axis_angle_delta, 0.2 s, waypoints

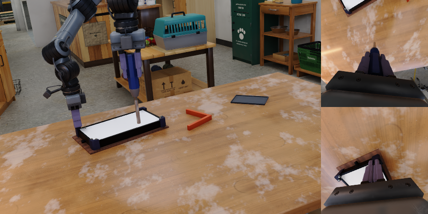R 487 -11 63, 0 1 -100, -24 -97 -1, 5. L 400 340 306, 0 1 -100, -83 56 0, 30. Base. Camera 867 1295 583, -47 -81 -35, -84 53 -10

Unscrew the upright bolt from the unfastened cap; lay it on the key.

right position: 0.0 0.0 0.0; gripper: 3.2
left position: 0.0 0.0 0.1; gripper: 0.0
